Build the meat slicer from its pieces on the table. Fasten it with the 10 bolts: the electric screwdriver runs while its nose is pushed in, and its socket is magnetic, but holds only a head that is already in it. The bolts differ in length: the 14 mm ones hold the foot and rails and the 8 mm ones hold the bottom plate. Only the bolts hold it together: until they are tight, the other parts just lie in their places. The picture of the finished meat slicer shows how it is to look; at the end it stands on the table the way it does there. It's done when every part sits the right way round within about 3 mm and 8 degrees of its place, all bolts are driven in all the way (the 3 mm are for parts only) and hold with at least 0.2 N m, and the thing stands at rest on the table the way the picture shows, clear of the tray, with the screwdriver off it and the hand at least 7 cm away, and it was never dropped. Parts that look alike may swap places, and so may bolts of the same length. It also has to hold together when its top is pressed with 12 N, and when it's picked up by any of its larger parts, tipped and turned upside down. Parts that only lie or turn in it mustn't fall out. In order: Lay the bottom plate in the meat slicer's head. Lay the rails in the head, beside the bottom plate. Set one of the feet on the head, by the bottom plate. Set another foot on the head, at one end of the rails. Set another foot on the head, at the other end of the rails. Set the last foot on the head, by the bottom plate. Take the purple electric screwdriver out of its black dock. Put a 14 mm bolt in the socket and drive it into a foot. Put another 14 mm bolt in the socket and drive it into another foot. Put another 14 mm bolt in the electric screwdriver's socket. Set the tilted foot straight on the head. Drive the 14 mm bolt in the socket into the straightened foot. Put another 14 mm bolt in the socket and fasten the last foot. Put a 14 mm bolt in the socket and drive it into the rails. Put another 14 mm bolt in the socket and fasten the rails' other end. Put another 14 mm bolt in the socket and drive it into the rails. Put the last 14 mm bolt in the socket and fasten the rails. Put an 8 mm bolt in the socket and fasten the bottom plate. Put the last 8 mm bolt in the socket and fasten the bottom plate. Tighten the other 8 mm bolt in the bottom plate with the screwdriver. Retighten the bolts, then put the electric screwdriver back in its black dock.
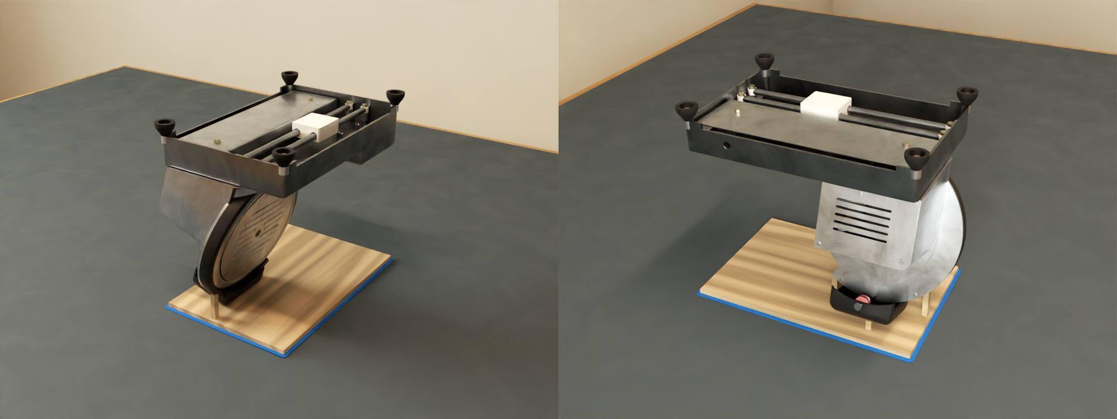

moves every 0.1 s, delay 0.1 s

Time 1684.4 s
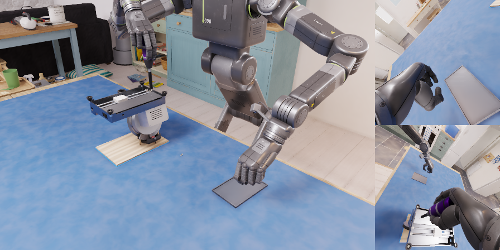C529 R465572500505600501543498410028t517527625i524570625m506569625r490543556l478542551e429565583 L541637417501600499582500557003t517467606i518440608m507457574r490460566l478460559e617565478

hold
hold
hold
hold
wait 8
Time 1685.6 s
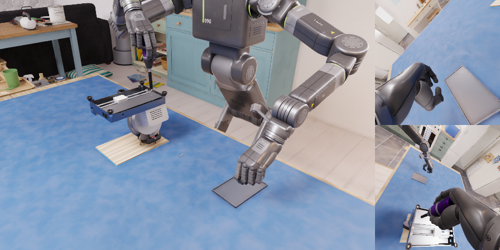C529 R465572500505600501543498410028t517527625i524570625m506569625r490543556l478542551e429565583 L541637417501600499582500557003t517467606i518440608m507457574r490460566l478460559e617565478

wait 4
Rt501533487
hold
Rm500484493
Rt503533487
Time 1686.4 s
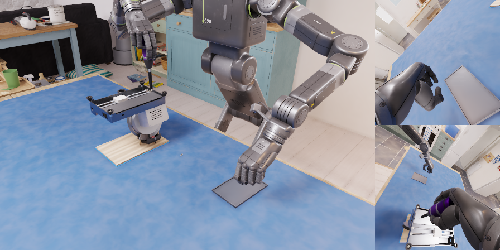C529 R465572500505600501543498410028t516527625i524569625m506569625r490543556l478542551e429565583 L541637417501600499582500557003t517467606i518440608m507457574r490460566l478460559e617565478

hold
hold
hold
Ri497485496
hold
